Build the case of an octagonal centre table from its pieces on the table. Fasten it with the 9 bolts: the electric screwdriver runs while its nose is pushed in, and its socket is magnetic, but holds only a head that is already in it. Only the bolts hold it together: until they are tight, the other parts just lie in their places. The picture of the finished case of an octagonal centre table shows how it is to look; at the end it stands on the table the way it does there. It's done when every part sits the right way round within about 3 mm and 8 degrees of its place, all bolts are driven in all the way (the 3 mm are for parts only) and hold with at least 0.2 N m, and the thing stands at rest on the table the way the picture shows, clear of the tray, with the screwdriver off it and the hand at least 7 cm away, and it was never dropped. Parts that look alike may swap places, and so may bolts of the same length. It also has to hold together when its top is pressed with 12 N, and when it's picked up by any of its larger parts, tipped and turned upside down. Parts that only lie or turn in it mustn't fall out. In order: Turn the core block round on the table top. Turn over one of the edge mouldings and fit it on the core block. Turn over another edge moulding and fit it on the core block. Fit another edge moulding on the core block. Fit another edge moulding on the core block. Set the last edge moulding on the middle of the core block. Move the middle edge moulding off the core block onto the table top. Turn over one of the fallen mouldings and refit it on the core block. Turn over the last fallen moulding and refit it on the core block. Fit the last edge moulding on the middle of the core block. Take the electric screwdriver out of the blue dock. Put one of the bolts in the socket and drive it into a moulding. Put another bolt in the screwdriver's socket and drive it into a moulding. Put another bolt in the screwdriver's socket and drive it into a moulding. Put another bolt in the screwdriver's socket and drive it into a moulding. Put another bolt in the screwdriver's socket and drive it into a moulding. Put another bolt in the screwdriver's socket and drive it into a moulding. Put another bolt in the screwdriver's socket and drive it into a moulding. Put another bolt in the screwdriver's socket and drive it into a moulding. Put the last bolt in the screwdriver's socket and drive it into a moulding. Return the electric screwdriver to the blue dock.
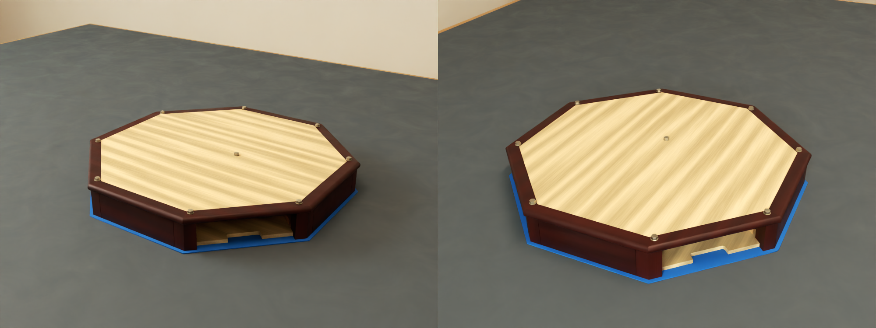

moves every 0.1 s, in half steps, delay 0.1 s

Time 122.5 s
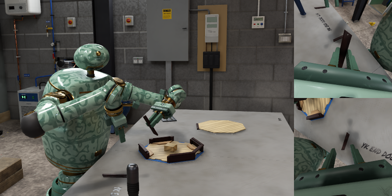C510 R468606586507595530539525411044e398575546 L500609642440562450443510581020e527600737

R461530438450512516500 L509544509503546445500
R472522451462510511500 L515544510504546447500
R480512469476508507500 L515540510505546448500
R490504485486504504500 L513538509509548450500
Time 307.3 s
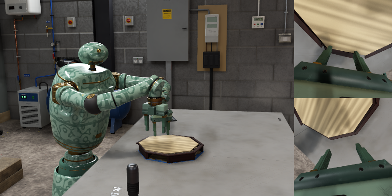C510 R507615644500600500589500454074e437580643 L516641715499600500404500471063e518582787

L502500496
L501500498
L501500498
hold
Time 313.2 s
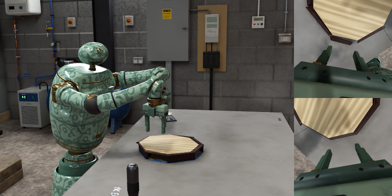C510 R507618643500600500589500454066e437582643 L514615718500600500404500472063e518565790

R496560486500502500496
R495570488
R496572491500500500496
R498562495
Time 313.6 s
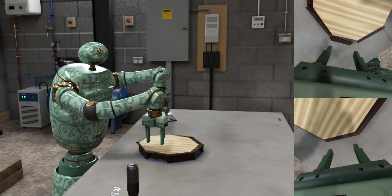C510 R506632641499600500588501453058e435591643 L514615718500600500404500472063e518565790

R501550498498500499496
R501540503
R500530504500500500496
R500518504
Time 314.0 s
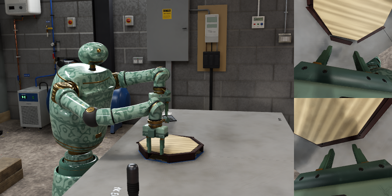C510 R506641641499600500588501453050e435596644 L514615718500600500404500472063e518565790

R499510502500500500496
hold
R500500500499502497496
hold
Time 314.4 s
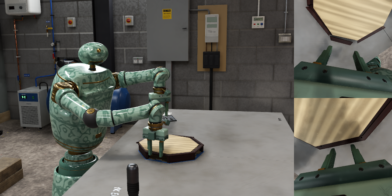C510 R507643641500600500588500453042e435597644 L514615718500600500404500472063e518565790

R497498501500500500496
hold
R500498500500500500496
hold
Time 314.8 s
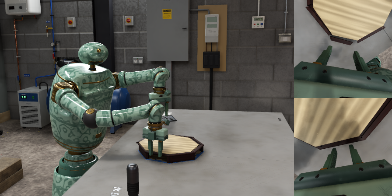C510 R506643641500600500588500453034e434597644 L514615718500600500404500472063e518565790

R499498502500500500496
hold
R498500499500500500496
hold
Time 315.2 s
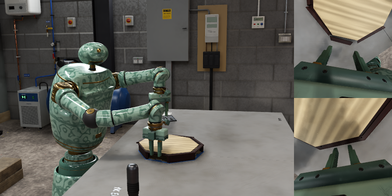C510 R506643641500600500588500453026e435597644 L514615718500600500404500472063e518565790

R499498502500500500496
R498498504
R495498504500500500496
R493500505
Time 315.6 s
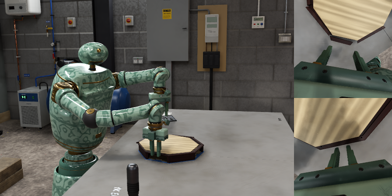C510 R506643641500600500588500453018e434597644 L514615718500600500404500472063e518565790

R492500507500500500496
R492498507
R492498507500500500497
R492500507
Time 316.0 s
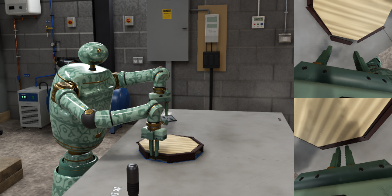C510 R504643643500600500588500453011e433598642 L514615718500600500404500472063e518565790

R492500507500500500497
R496498507
R502498505500500500497
R502498505
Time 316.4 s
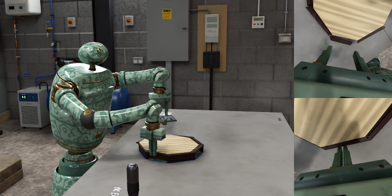C510 R504643644500600500588500453000e432598642 L514615718500600500404500472063e518565790

R500498504
R500498504
R502498505
hold
R499498502
hold
